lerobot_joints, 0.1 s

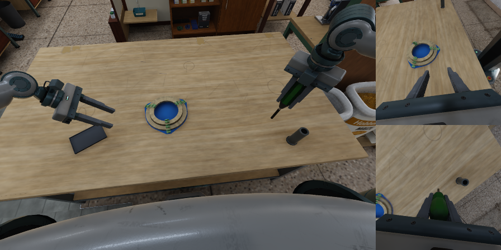R joints 84 76 -82 130 -92 92 -77, 441 -398 232, 3 -1 -100, -76 -65 -1, 34. L joints 70 70 -88 113 -68 52 -61, 498 259 150, 0 -64 -77, -100 0 0, 60. Torso joints 734. Camera 121 -8 683, 50 -6 -86, -11 -99 0
{"right_j1.pos": 83.8, "right_j2.pos": 75.8, "right_j3.pos": -82.4, "right_j4.pos": 130.0, "right_j5.pos": -92.1, "right_j6.pos": 91.8, "right_j7.pos": -76.6, "right_grip.pos": 26, "left_j1.pos": 70.0, "left_j2.pos": 69.9, "left_j3.pos": -87.8, "left_j4.pos": 112.9, "left_j5.pos": -67.6, "left_j6.pos": 52.4, "left_j7.pos": -61.4, "left_grip.pos": 47, "t1.pos": 734.2}

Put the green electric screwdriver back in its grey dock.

{"right_j1.pos": 83.0, "right_j2.pos": 84.6, "right_j3.pos": -81.6, "right_j4.pos": 130.5, "right_j5.pos": -91.4, "right_j6.pos": 91.1, "right_j7.pos": -77.9, "right_grip.pos": 18, "left_j1.pos": 70.4, "left_j2.pos": 69.8, "left_j3.pos": -87.8, "left_j4.pos": 112.6, "left_j5.pos": -67.6, "left_j6.pos": 53.2, "left_j7.pos": -61.4, "left_grip.pos": 47, "t1.pos": 734.3}
